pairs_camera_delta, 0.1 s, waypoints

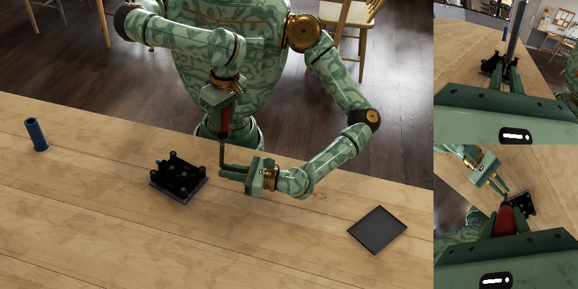R 16 -57 954, -1 71 71, -73 48 -49, 34. L 22 74 1083, -95 -16 26, 30 -67 68, 17. Base. Camera 917, 2 -71 -71

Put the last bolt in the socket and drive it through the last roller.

R: position x=-15 y=-7 z=+7 rotation rx=+0.0 ry=-0.3 rz=-0.4 grip=-34 | L: position x=+30 y=+7 z=-7 rotation rx=+0.3 ry=+0.4 rz=-0.2 grip=+6 | base forward=+0 left=+0 turn_left=+0.0
